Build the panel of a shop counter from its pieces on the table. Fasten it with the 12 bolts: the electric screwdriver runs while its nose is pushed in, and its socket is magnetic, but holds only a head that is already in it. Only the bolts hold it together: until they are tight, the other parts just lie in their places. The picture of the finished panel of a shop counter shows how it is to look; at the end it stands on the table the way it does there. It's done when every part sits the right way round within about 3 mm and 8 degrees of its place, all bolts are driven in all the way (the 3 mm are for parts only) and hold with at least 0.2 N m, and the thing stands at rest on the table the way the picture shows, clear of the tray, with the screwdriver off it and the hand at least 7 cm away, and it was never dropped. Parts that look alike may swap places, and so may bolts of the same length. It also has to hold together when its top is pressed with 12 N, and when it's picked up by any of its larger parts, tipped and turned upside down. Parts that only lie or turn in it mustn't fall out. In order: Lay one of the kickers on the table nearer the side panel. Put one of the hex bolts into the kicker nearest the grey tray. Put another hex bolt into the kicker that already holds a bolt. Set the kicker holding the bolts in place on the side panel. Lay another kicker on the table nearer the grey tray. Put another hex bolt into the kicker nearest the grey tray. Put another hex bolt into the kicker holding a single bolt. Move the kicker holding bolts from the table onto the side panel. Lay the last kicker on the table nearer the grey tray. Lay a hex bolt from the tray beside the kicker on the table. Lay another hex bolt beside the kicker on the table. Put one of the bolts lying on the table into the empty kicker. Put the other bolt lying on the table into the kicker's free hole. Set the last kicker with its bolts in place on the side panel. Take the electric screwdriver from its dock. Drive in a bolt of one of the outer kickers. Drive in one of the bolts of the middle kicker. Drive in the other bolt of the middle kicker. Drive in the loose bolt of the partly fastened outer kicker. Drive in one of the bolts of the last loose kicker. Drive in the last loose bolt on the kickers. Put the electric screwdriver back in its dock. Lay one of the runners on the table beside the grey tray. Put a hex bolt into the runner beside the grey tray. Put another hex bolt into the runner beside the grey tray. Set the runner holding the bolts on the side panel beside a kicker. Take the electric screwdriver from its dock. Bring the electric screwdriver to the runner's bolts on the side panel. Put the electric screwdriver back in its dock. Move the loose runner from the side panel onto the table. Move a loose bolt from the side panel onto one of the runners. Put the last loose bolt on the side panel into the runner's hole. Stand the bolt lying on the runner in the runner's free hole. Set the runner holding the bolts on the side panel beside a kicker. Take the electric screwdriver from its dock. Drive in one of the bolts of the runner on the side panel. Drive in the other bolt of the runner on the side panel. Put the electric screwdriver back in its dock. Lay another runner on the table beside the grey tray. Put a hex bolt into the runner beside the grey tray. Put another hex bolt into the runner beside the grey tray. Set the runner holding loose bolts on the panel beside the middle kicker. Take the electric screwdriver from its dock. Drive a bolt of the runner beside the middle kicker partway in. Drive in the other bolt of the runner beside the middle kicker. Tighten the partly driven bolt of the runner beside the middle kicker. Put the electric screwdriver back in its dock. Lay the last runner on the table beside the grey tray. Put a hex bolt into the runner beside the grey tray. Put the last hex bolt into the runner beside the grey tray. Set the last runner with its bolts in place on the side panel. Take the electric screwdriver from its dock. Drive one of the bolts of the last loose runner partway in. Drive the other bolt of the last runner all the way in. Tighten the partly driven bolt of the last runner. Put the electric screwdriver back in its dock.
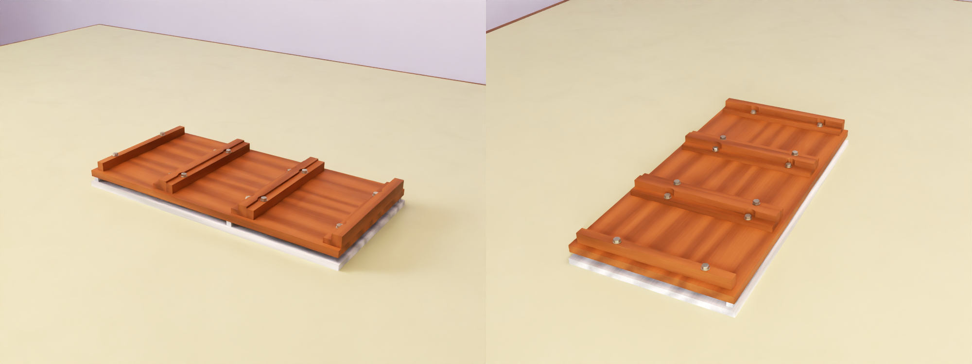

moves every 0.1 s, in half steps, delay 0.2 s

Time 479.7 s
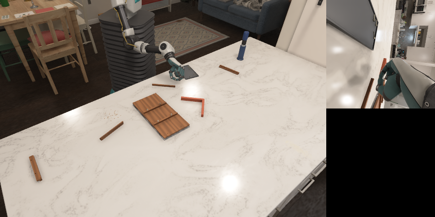C542 R517700537476568431592492460000t518539606i519552608m506543571r490540564l479540558e442679625

R522494534522528476500
R522494534522528476500
R523494531521528479500
R523496531521528479500
R523498531520528477500
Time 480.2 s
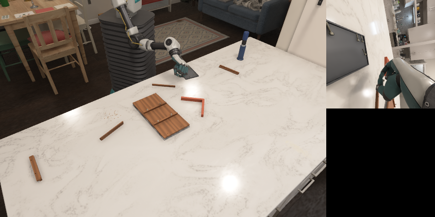C542 R522700544477583449579485440000t518539606i519552608m506543571r490540564l479540558e450677628

R521500532520528477500
R521498532520530477500
R521498532521530479500
R521500532521528479500
R520502533521528479500
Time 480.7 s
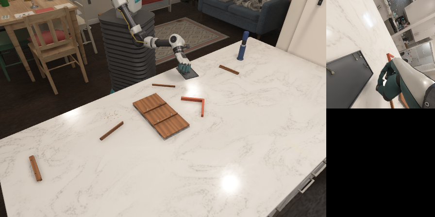C542 R528701553483594470558485420000t518539606i519552608m506543571r490540564l479540558e457675631

R520502533520528477500
R521502532520528477500
R520506528518526481500
R515508524516522486500
R508510518511516490500
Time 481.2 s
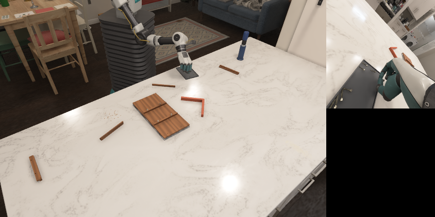C542 R534703561496599489536491407000t518539606i519552608m506543571r490540564l479540558e461673633

R505512511507508492500
R501516506
R499514503
R499510503
R499506503
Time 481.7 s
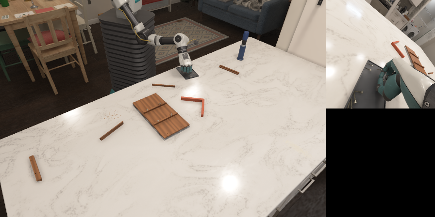C542 R535707563501600496528495404000t518539606i519552608m506543571r490540564l479540558e462674634

hold
R498498501
hold
hold
R499496503
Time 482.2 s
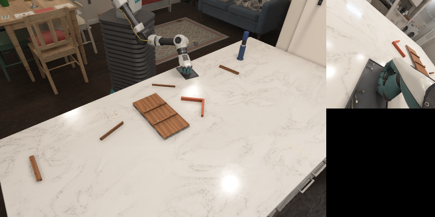C542 R535709563501600495528495404000t518539606i519552608m506543571r490540564l479540558e462674634

hold
hold
hold
hold
hold
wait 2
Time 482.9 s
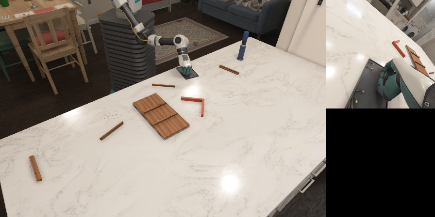C542 R535709563501600495528495404000t518539606i519552608m506543571r490540564l479540558e462674634

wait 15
Rm500500501
Rt500499500i500502500m500500502l500500501
Rt500497500i500505500r500500501
Ri499506500m500501502r500500502l500500501
Rl500500501
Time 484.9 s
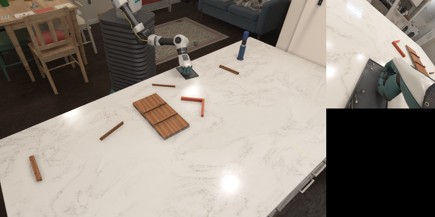C542 R535709563501600495528495404000t518538606i519553608m506543573r490540564l479540558e462674634

hold
R499494503
R499490503
R496484502l501499500
R492474502
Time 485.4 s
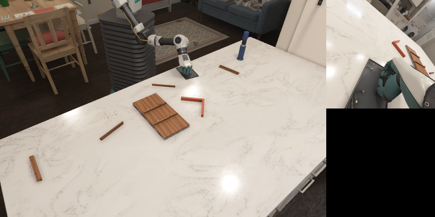C542 R535708563501600495528495404000t518536606i518558608m506544574r490540566l478540559e462674634

R485468500503502501500
R475468498505502502500
R469472499508500503500
R471482500
R478488501505500502500
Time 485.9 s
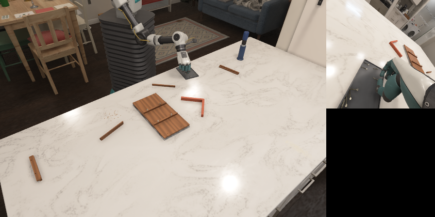C542 R530702563500600499528499404001t518536606i518558608m506544574r490540566l479539559e460674632

R488494503503500501500
R496494502
hold
hold
hold
hold
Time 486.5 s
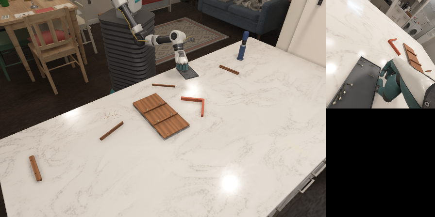C542 R528702563499600500528501404001t518536606i518558608m506544574r490540566l479539559e458675631

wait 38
R501498502
R505502502497498499500
R512508503496496500500
R520516504495492498500
R521522503494492496500
R519524502494492496500
R512520503
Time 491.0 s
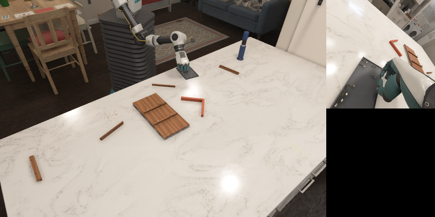C542 R531704563500600498532498405001t518536606i518558608m506544574r490540566l479539559e459675633

R505512502
R500506500
R498504501
hold
hold
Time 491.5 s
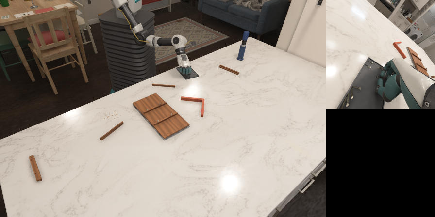C542 R534709563501600496534496406001t518536606i518558608m506544574r490540566l479539559e459675633

Rt500504500i501495500
hold
hold
Rt500503500i500496500
hold
